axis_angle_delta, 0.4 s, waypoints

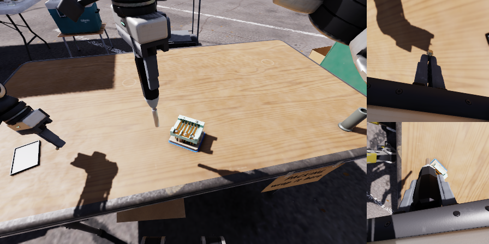R 405 72 310, 0 0 -100, 83 55 0, 33. L 401 402 70, -11 -38 -92, 22 89 -40, 4. Base. Head 0 49. Camera 118 0 499, 66 0 -76, 0 -100 0

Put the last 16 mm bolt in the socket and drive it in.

right position: 0.0 0.0 0.1; gripper: 0.0
left position: 0.4 -9.5 0.9; rotation: -0.39 0.57 0.72 30.7; gripper: 0.0
base: 0.0 0.0 0.0
